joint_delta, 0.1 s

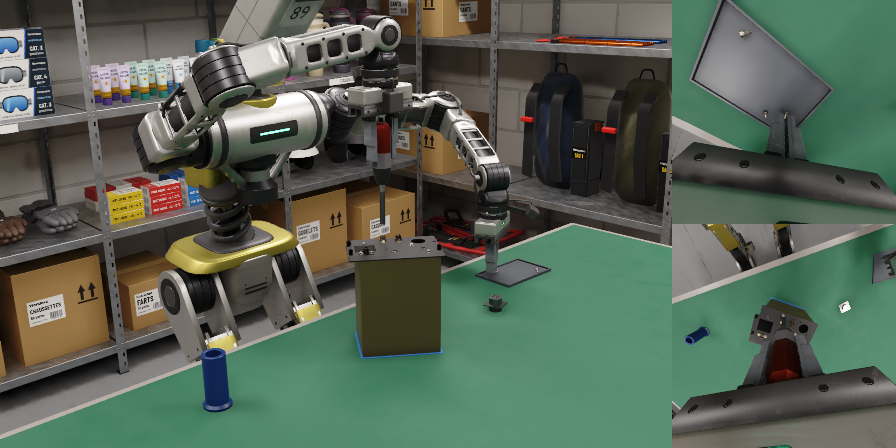R joints 119 7 -88 84 -61 98 -96, 380 37 1111, 0 0 -100, 8 100 0, 33. L joints 50 83 -74 109 -103 70 49, 344 406 782, 0 0 -100, 36 -93 0, 2. Torso joints 370. Base. Camera 1397 -947 1420, -73 62 -30, 66 75 -4

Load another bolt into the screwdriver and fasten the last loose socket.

R501500501499501501500490 L505505506506506510499498 B500500500
